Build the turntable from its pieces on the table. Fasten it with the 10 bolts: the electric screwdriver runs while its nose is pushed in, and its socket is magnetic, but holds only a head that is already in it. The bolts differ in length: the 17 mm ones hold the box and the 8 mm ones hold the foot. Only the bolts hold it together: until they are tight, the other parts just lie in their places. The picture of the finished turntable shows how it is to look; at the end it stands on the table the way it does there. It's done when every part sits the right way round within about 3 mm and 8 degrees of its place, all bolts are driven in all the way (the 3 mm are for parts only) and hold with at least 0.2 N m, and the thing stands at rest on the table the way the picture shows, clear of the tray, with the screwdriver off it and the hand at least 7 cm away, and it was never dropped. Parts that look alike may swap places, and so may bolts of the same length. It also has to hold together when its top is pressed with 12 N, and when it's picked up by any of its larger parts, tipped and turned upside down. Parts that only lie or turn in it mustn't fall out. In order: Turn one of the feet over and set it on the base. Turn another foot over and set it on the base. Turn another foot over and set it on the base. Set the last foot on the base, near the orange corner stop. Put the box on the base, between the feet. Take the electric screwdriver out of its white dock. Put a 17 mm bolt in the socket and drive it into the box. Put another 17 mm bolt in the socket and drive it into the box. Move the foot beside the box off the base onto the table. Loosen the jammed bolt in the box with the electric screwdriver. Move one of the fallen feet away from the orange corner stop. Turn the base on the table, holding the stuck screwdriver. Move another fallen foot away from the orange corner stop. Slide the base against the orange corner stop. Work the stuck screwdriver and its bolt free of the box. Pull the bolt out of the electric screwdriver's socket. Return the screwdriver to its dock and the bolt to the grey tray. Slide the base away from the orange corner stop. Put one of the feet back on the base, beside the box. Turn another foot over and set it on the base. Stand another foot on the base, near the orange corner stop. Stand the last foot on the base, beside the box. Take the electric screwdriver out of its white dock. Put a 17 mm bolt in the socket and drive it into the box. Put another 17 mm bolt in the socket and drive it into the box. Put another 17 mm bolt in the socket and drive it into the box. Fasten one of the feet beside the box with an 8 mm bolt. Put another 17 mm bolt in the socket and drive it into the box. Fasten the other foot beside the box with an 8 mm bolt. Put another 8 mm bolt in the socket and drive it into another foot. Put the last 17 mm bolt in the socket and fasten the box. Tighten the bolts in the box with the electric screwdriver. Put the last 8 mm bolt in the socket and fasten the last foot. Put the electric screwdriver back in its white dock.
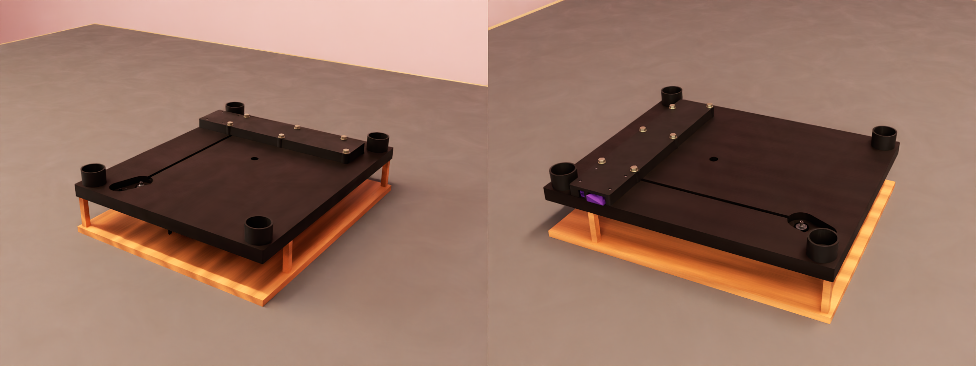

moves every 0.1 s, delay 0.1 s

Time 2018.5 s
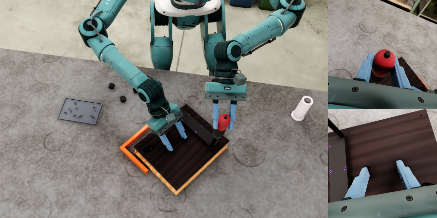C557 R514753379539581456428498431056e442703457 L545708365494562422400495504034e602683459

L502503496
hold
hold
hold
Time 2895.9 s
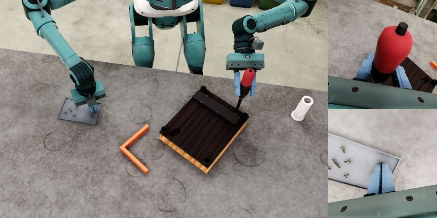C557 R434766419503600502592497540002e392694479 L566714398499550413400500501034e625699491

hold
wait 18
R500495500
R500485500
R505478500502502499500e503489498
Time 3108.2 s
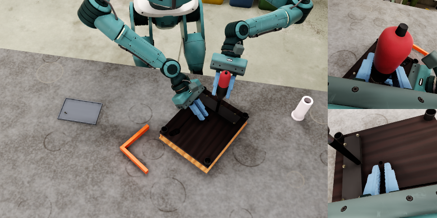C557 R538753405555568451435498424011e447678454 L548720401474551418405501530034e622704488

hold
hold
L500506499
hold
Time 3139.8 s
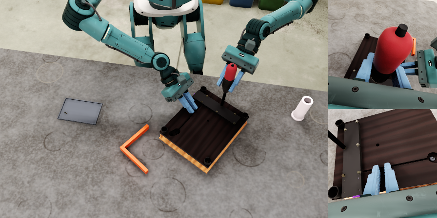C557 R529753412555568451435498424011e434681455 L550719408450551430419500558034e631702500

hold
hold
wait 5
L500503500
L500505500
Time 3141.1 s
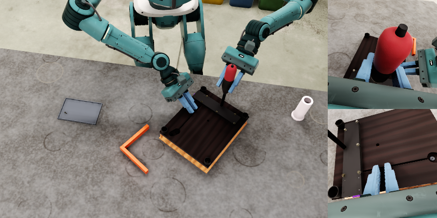C557 R529753412555568451435498424011e434681455 L550720409450551430419500558034e631703500

R499507500
L499507498
hold
hold
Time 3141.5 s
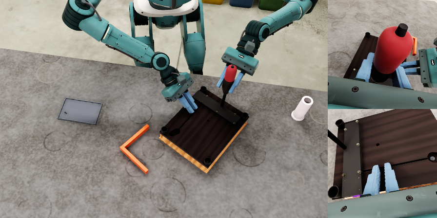C557 R529753412555568451435498424011e434681455 L551720408451551430418500557034e631703500

L499506500
hold
L500506499
L500505499
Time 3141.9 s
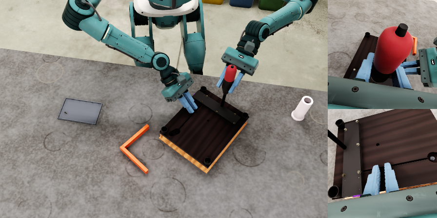C557 R529753412555568451435498424011e434681455 L551721408450551430419501558034e631703500

hold
hold
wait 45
L500505499
L500497499e500494498
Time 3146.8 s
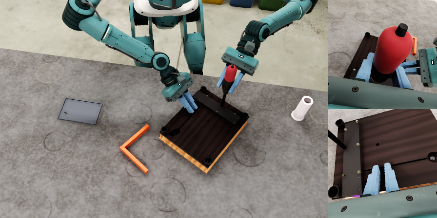C557 R529753412555568451435498424011e434681455 L551720408450551430419500558034e631703500

R499506500 L500487499
R497499502 L505481494501496500500
R495489504e499482502 L513475489500492500500
R500481501497493503500 L522483483500487500500e498492497
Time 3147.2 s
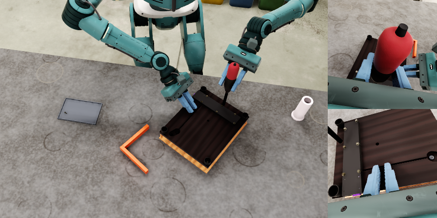C557 R528751413554569452435498424011e433678456 L553714406454552428415500553034e631699499

R507482497493485504500e510475504 L530489477499483500500
R511491494493484505500e512487503 L524499482500486500500
R511497493494487504500 L510502492
R511499495494488503500 L502503499499498500500
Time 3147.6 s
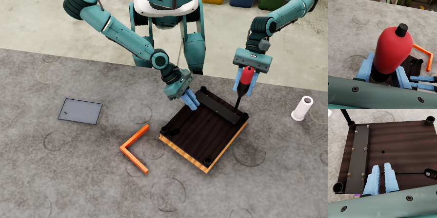C557 R531746411560568457453486413011e439670457 L563712399468552421407500537034e630699497

R511499494494489503500e522488502 L502505499500498500500
R512499492494489503500 L502506499
R515499491493486503500 L501505500
R517500489492482504500e485552485 L501504501
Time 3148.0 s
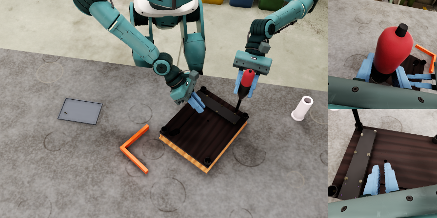C557 R537746408564567463471476407011e444672456 L564714398470552420406500535034e630700498

R516500487492481505500e491556487 L500504501
R518502487491482505500 L500504501
R521505488491484504500 L500504501
R520510490494489503500 L500504500
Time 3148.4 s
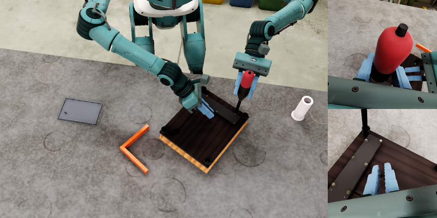C557 R544746402568568471495465406011e443688452 L564716399470552420406500535034e630701498

R517513493
R511512496499499500500
R505508498
R500507499
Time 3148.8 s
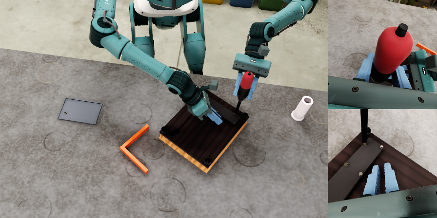C557 R550751399568568474503462407011e451697451 L564717398470552420406500535034e630701498

R500506500
R499505500
hold
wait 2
R500506500
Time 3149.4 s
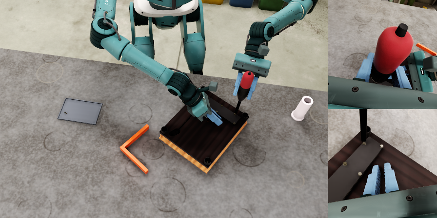C557 R550752399569567474502462408011e452698451 L564717399470552420406500535034e630701498

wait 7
L500501500
L499503499
L499504499
L499504499
L500504500
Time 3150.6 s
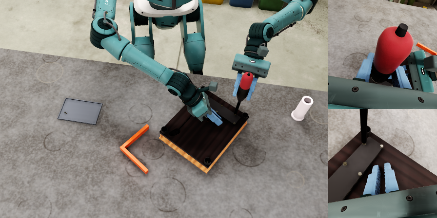C557 R550752399569567474502462408011e452698451 L563718398470552420406500535034e630702498

L500503500
hold
hold
hold
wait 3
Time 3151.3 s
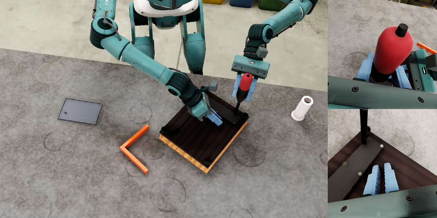C557 R550752399569567474502462408011e452698451 L563719398470552420406500535034e630702498

hold
L500501500
L500503500
L500505500
L500508499
L500509499
L500508499
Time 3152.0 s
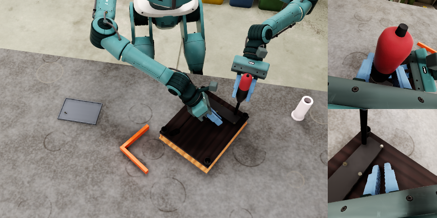C557 R550752399569567474502462408011e452698451 L563720399470552420407500536034e630703498

Le500499500
hold
hold
hold
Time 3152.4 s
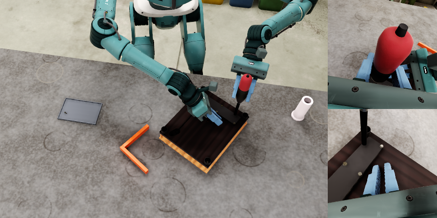C557 R550752399569567474502462408011e452698451 L563720399470552420406501535034e630702498

hold
L501507499
hold
hold
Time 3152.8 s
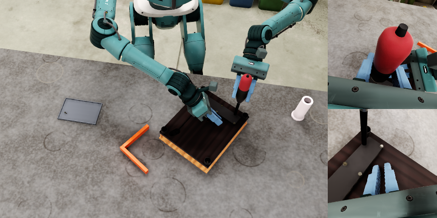C557 R550752399569567474502462408011e452698451 L563720399470552420407501536034e630702498

hold
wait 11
L500502499
L500492499
L500483494
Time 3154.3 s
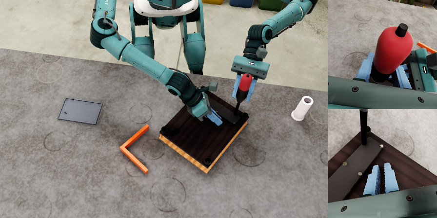C557 R550752399569567474502462408011e452698451 L563720398470552420406500535034e630702498

L499476484
L497483478
L497498479
L498507485499500500500
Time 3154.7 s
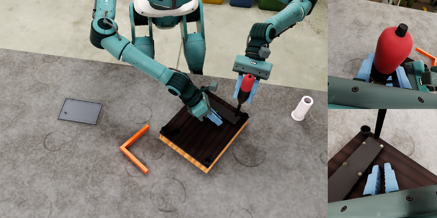C557 R550752399569567474502462408011e452698451 L562713391470552420407500536034e626700492

L500509493
L500507499
L500506501
L500505500
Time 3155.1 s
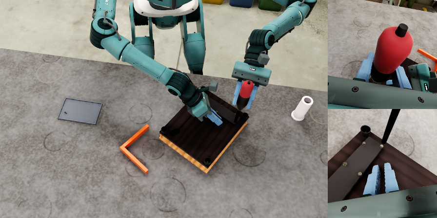C557 R550752399569567474502462408011e452698451 L562717389470552420407500536034e625701491

hold
hold
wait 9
L500501500
L500503500e501498501
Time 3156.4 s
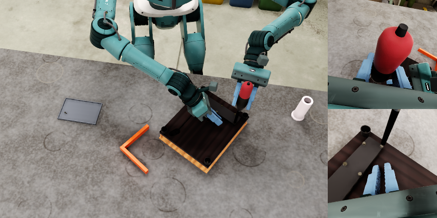C557 R550752399569567474502462408011e452698451 L562717389470552420407500536034e625702491

L500504501
L501503501
L500503500
L500502500
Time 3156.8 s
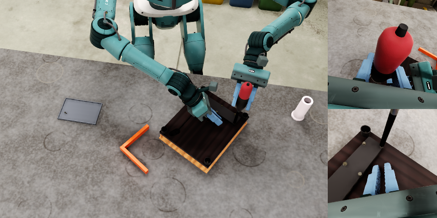C557 R550752399569567474502462408011e452698451 L562719389470552420407500536034e626702492

L500502500
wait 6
L500501500
L500504500
L500506500
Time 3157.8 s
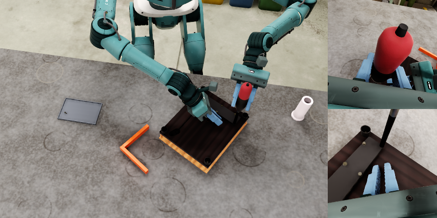C557 R550752399569567474502462408011e452698451 L562719390470551420407501536034e626702492

L500509500
L500509500
hold
hold
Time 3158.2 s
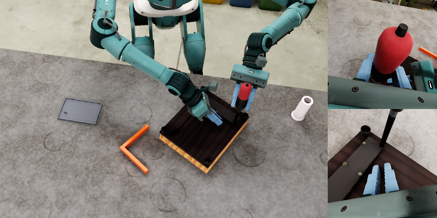C557 R550752399569567474502462408011e452698451 L562720390470551419406501535034e626703492

hold
hold
L499507500
hold
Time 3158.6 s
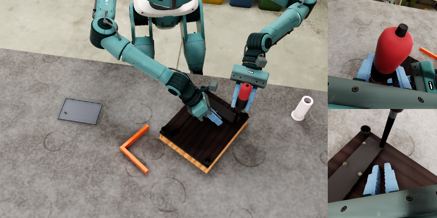C557 R550752399569567474502462408011e452698451 L562720390470551419406501535034e626703492

hold
hold
hold
hold
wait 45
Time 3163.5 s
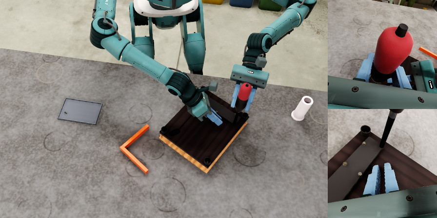C557 R550752399569567474502462408011e452698451 L562720390470551419407501536034e626703492

hold
hold
L500506499
L500499499
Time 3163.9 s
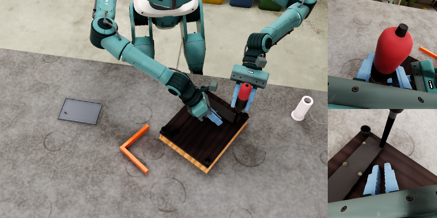C557 R550752399569567474502462408011e452698451 L562720390470551419407501536034e626703492

L500490499
L500484499
R499505500 L500478499
R498498501 L500487499
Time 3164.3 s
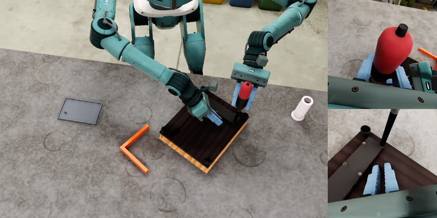C557 R550752399569567474502462408011e452698451 L562715389469552420407500536034e625700491

R495488503 L499495500
R487481507503500500500 L493497506500497500500
R478483512508501499500 L486496514500493500500
R470492520515501498500 L477495521500488500500
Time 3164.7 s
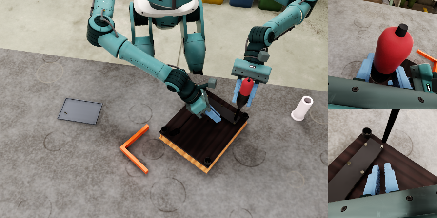C557 R546747402569569476502465406011e445694452 L560713391472552419405500533034e624700490

R466500527521501497500 L472494525500485501500e486494484
R473507525521501496500 L476499521500488501500
R485511519517500497500 L485507513500493500500
R499514511509500499500 L494511506
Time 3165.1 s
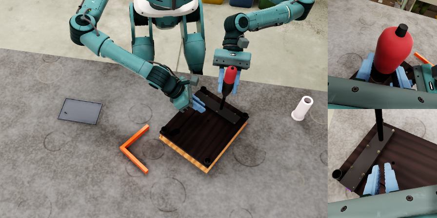C557 R534747412572569494499492400011e433698453 L550712400487552415401500515034e619699485

R508515503503500500500 L498510502
R509513501501500500500 L500507500500500500500
R504508500 L500507500
R501506500
